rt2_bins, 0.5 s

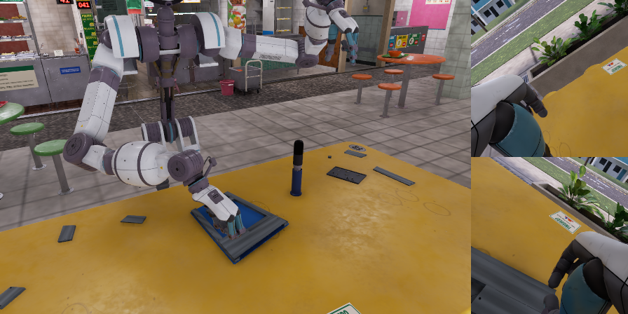R 788 -56 831, -3 12 -99, 94 34 2, 3, tips 24 42 133, 27 75 136, 9 55 93. L 607 484 1288, 0 0 -100, -100 -4 0, 71, tips 22 6 154, 22 -116 154, 8 -54 93. Base. Camera 1529 -367 1458, -83 38 -42, 43 90 -3

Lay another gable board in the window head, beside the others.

0 111 104 158 124 127 128 250 128 128 128 128 128 128 128 128 128 115 153 96 123 124 163 157 128 119 128 130 142 116 128 128 128 128 128 128
